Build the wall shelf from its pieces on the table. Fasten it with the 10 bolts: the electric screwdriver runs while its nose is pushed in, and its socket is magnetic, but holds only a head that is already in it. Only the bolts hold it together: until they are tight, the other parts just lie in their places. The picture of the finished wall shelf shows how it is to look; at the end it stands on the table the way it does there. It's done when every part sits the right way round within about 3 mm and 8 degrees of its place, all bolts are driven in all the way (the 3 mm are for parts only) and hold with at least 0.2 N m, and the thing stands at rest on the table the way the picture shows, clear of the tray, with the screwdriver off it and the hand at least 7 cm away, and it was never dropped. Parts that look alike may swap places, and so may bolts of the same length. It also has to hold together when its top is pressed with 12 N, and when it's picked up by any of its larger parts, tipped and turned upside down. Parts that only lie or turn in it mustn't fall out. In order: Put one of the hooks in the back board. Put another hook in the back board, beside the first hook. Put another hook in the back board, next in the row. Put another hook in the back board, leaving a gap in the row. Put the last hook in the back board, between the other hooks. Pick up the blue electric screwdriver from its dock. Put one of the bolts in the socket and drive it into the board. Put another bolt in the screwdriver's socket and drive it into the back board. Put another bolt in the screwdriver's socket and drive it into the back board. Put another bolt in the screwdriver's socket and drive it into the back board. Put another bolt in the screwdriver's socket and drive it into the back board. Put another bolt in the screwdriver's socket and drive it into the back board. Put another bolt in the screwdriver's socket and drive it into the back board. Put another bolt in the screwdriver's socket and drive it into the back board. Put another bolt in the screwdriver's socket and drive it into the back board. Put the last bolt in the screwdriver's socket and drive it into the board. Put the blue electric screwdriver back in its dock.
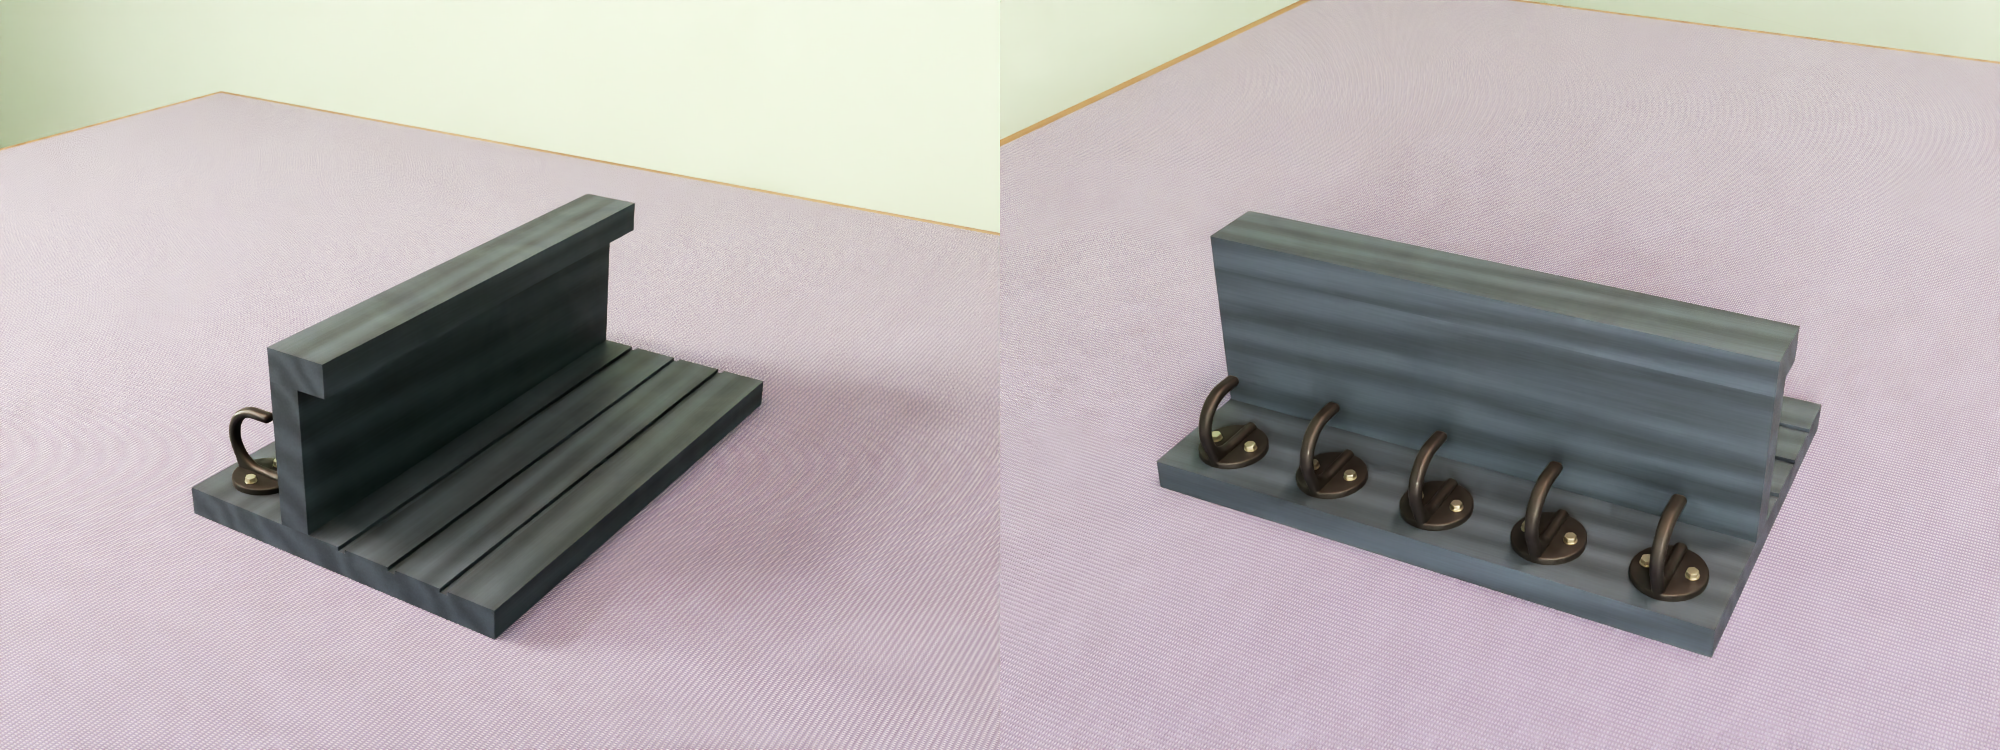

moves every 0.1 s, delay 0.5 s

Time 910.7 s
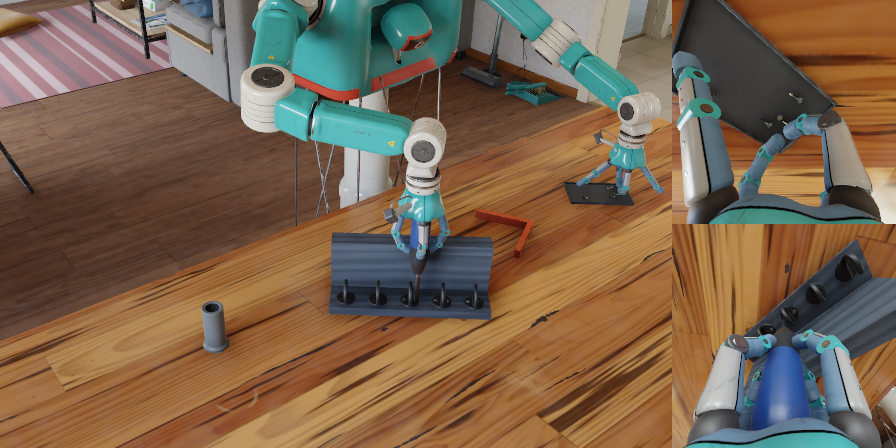C533 R536702536500600499498501600028t500480623i520500622m500521623r478500622e468637558 L670734643501600501516499599004t500509611i595500610m500491611r408500612e635664705

Ri459503466m501458466r540503468
Ri459503466m501458466r540503468
Ri459503466m501458466r540503468 L500499500
Ri459503466m501458466r540503468 L499500501500499500500
Ri459503466m501458466r540503468 L499502502
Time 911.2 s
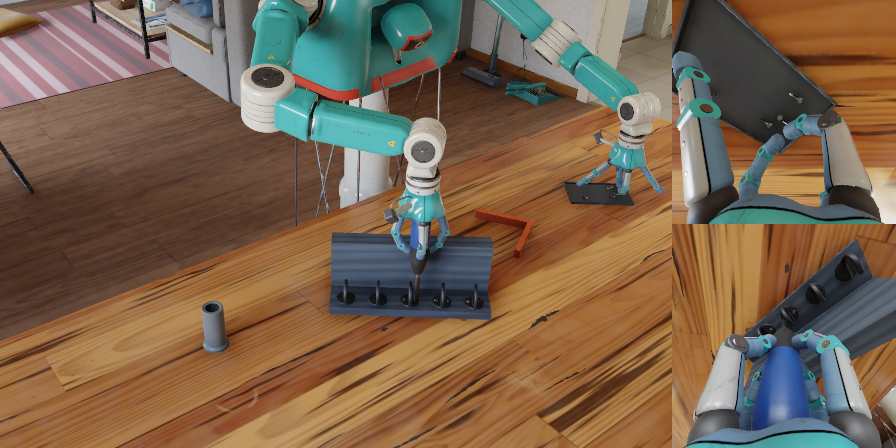C533 R536702537500600499498501600028t500480623i520500622m500521623r478500622e468637558 L670734643501600501516499599004t500509611i595500610m500491611r408500612e635664705

Ri459503466m501458466r540503468 L499503503500499500500
Ri459503466m501458466r540503468 L499503502500499500500
Ri459503466m501458466r540503468 L499503501
Ri459503466m501458466r540503468 L499503501
Ri459503466m501458466r540503468 L499503501
